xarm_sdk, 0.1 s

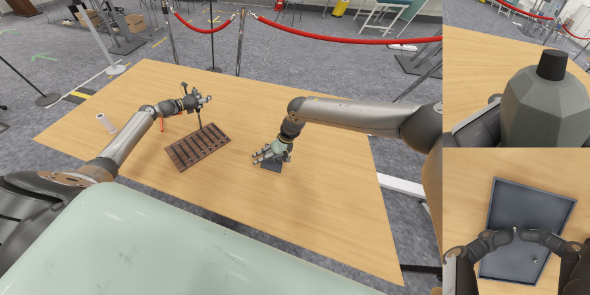R 554 -90 4, -13 0 -99, -35 93 5, 6, tips 0 -13 129, 23 103 129, 0 11 130, -23 98 133. L 723 322 149, 83 -53 -16, -46 -83 33, 0, tips 0 4 140, 23 33 49, 0 18 74, -23 33 49. Base. Head 20 55. Camera 123 27 640, 54 20 -82, 35 -94 0
right.set_servo_cartesian([553.7, -90.0, 4.4, 177.2, -7.1, -159.0])
right.set_gripper_position(42)
right.move_thumb(0.0, -12.9, 129.0)
right.move_index(23.0, 102.7, 129.0)
right.move_middle(0.0, 11.0, 130.2)
right.move_ring(-23.0, 97.7, 133.5)
left.set_servo_cartesian([723.2, 322.4, 149.1, 115.9, -68.7, 33.4])
left.set_gripper_position(0)
left.move_thumb(0.0, 4.0, 139.6)
left.move_index(23.0, 33.0, 49.2)
left.move_middle(0.0, 17.6, 74.2)
left.move_ring(-23.0, 33.4, 48.8)
base.move(0.0, 0.0, 0.0)
head.move(20.3, 54.9)

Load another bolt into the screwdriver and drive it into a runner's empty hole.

right.set_servo_cartesian([553.6, -90.1, 4.3, 177.2, -7.0, -159.0])
right.set_gripper_position(44)
right.move_thumb(0.0, -13.1, 129.1)
right.move_index(23.0, 102.1, 129.3)
right.move_middle(0.0, 10.4, 130.4)
right.move_ring(-23.0, 102.2, 128.7)
left.set_servo_cartesian([724.2, 322.2, 148.1, 116.7, -68.5, 32.6])
left.move_thumb(0.0, -3.3, 137.1)
left.move_index(17.0, -12.0, 21.2)
left.move_middle(6.0, -11.4, 21.3)
left.move_ring(-17.0, -13.6, 19.8)
base.move(-0.1, 0.2, 0.0)
